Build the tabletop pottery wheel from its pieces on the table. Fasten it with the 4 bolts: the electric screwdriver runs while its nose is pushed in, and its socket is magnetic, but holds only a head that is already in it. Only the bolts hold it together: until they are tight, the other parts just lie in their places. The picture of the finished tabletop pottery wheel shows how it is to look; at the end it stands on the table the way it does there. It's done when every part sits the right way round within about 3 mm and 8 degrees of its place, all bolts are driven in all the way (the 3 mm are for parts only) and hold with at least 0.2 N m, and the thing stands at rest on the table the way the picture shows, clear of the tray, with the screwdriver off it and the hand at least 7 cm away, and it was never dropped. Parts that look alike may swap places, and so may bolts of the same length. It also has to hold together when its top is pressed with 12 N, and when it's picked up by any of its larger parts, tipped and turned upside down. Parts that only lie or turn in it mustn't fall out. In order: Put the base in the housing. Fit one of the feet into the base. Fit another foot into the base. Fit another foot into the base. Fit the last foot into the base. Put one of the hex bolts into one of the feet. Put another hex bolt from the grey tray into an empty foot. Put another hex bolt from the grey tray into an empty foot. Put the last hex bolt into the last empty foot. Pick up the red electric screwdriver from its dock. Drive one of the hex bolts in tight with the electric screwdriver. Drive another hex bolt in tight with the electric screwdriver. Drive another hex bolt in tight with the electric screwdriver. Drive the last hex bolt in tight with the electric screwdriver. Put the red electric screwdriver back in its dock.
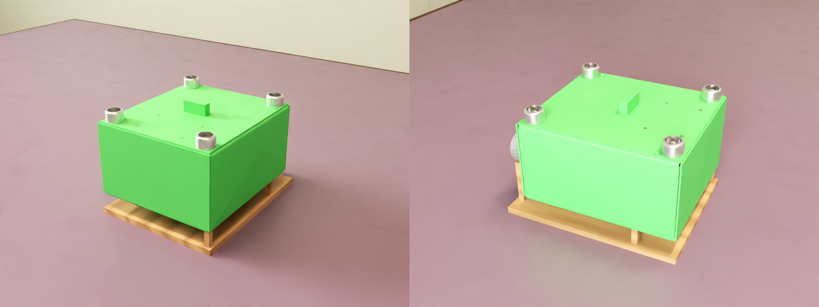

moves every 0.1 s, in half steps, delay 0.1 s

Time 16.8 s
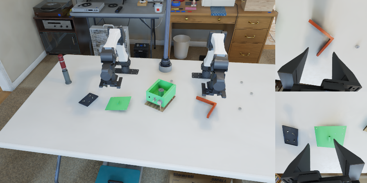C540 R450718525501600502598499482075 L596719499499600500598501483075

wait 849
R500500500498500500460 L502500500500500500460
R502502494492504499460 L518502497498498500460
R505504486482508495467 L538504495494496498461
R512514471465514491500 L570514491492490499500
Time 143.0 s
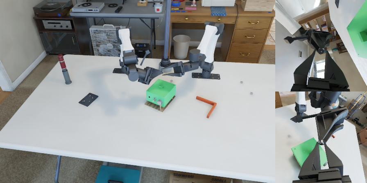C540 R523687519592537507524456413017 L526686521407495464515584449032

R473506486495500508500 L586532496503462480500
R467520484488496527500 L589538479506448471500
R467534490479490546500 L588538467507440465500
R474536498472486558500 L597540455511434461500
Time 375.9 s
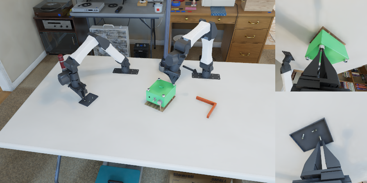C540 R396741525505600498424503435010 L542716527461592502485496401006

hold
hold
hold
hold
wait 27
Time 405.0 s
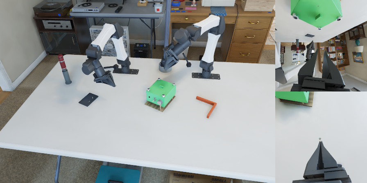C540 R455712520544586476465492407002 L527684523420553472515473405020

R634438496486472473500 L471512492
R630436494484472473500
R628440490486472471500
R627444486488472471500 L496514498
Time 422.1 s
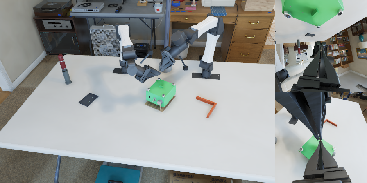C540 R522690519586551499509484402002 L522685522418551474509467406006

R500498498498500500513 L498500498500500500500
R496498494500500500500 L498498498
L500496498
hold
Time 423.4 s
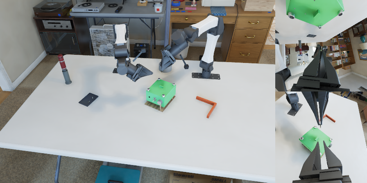C540 R507689519581558493513471405015 L523685524419555477504468406006

R381550519451476542500 L480602580516546447500
R375558513457474543500 L486602577516546449500
R372560510461470545500 L489592567517540455500
R370562510465468545500 L492574551513532465500
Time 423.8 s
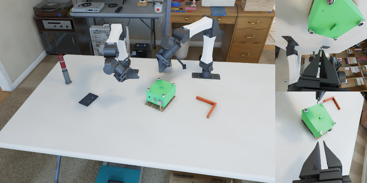C540 R487698520567572483534450420015 L521700537436577501473479406006

R370562506467466547500 L491558535510522473500
R372562508472464548500 L494546521509514481500
R374562511476462548500 L495536510507506487500
R375560513481462548500
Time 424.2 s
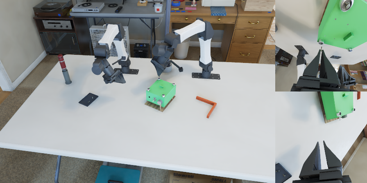C540 R466708522550584479561448440015 L520710543451586514458491410006

R373562514485460545500 L498512504502502496500
R371566520491458545500
R371570522497456544500 L498504502
R371568522501454542500
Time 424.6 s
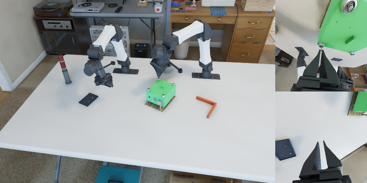C540 R445718524531593479585463462015 L520713543453587516457493410006

R371566522505454540500
R371564522509454537500 L498502500500500498500
R375564521513456535500
R399566520514464525500
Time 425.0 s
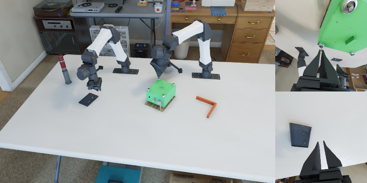C540 R424728528512598485598486487015 L520713543454587516457494410006

R427566517515472513500
R459558513514484503500
R483550511514492499500
R492532505
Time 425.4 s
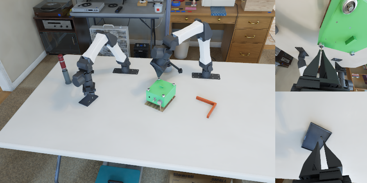C540 R411739531504600497600496505015 L520713543454587516457494410006

R492518501504500500500
hold
hold
hold
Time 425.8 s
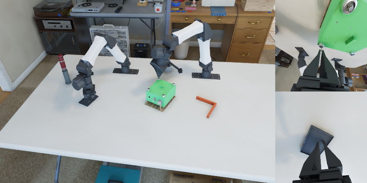C540 R411741532505600499600495505015 L520713543454587516457494410006

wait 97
R496506498
R504502496498498500500 L498502500502500498500
R512496493496498498500 L498498500502498500500
R514492495 L498498502
hold
R508490495 L498504502504500500500
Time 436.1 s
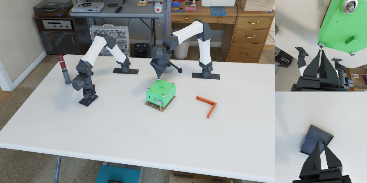C540 R411742531506600498600494506015 L520713543454587516458494410006

R504488496 L498512502504500498500
L498516504504500496500
L500518500
L500516500
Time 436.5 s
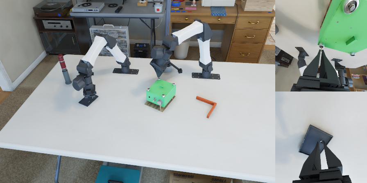C540 R412742531506600499600494506015 L519714543454587516458495410006

L500514500502500496500
hold
hold
L500510500
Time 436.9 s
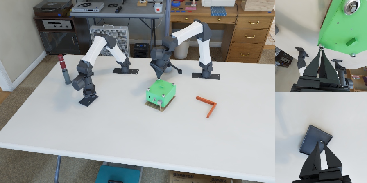C540 R412742531506600499600494506015 L520715543455588517458496409006

hold
hold
hold
hold
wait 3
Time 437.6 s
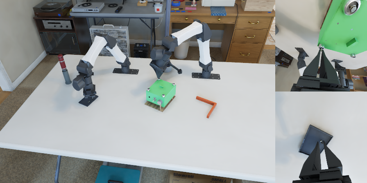C540 R412742531506600498600494506015 L519715543455588517458496409006

hold
hold
hold
hold
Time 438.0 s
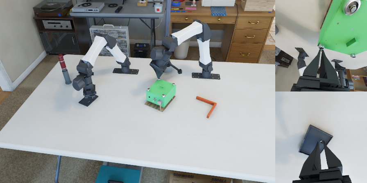C540 R412742531506600498600494506015 L519715543455588517458496409006

hold
hold
hold
hold
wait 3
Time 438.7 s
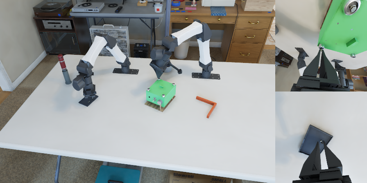C540 R412742531506600498600494506015 L519715543455588517458496409006

hold
hold
hold
hold
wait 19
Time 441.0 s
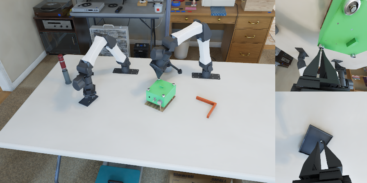C540 R412742531506600498600494506015 L519715543455588517458496409006

hold
hold
hold
hold
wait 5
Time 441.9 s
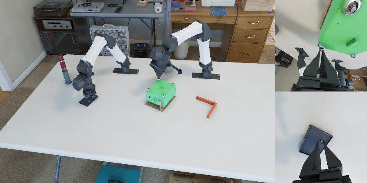C540 R412742531506600498600494506015 L519715543455588517458496409006

hold
hold
hold
hold
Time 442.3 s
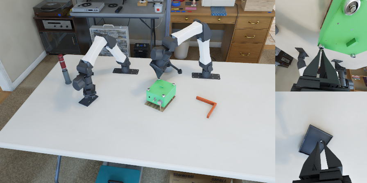C540 R412742531506600498600494506015 L519715543455588517458496409006

hold
hold
hold
hold
hold
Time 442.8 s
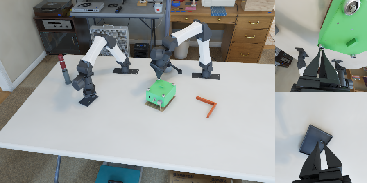C540 R412742531506600498600494506015 L519715543455588517458496409006

hold
hold
hold
hold
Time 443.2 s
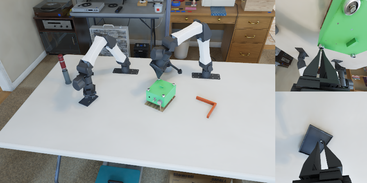C540 R412741531506600498600494506015 L519715543455588517458496409006

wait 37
R504490496 L500506500
R502496496498492500500 L500496498500498500500
R502502496498486500500 L502486496498498502500
R502502494496478500500 L500484498498498504500
R503502492496476500500
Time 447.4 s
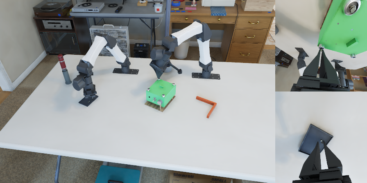C540 R412742531506600498599494510015 L520715543455588517458496409006

R506502494496476500500 L498494498500498500500
R506504496498476500500 L498504498502500498500
R506518500500482500500 L498508498
R504528502502488498500 L496510498
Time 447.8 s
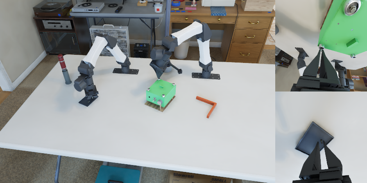C540 R412743530506600498597494524015 L520715543455588517458496409006

R504528502
R506526500502496496500
hold
R506522500504498496492
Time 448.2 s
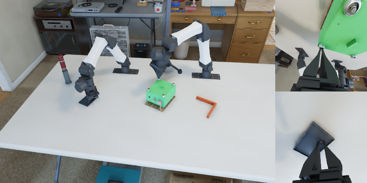C540 R412745530506600498596494526014 L520715543455588517458496409006

L496508498
L496510498
hold
R508522501504498496497
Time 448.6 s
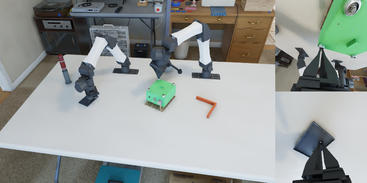C540 R412745530506600498596495526006 L520715543455588517458496409006

hold
hold
R508522501504498496506
hold
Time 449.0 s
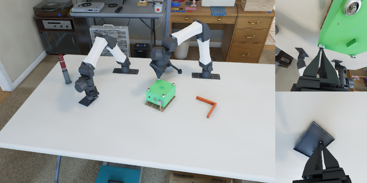C540 R412745530506600498596495526006 L520715543455588517458496409006

L496508498
hold
hold
hold
